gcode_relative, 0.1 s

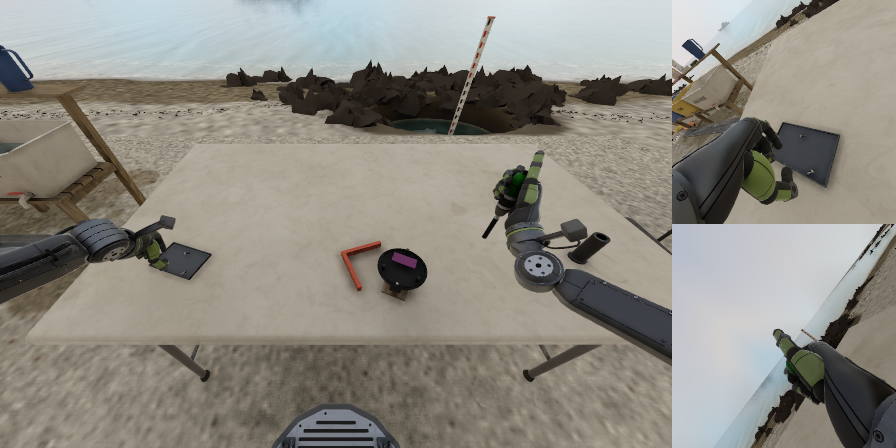R 553 -344 302, 81 54 20, 51 -84 22, 0, tips 68 94 80, 22 47 83, 6 36 71, -12 35 71, -28 43 74. L 490 461 68, 3 -5 -100, -86 -51 0, 16, tips 17 -27 107, 17 -72 108, 6 -43 75, -10 -40 66, -21 -40 60. Base. Head 0 45. Camera 103 0 591, 71 0 -71, 0 -100 0

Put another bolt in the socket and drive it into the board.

T2 G91 G1 X-1.7 Y-1.5 Z-2.8 A-0.2 B-0.2 C4.0 S7.1
T2 M100 (index) -0.5 3.8 0.3
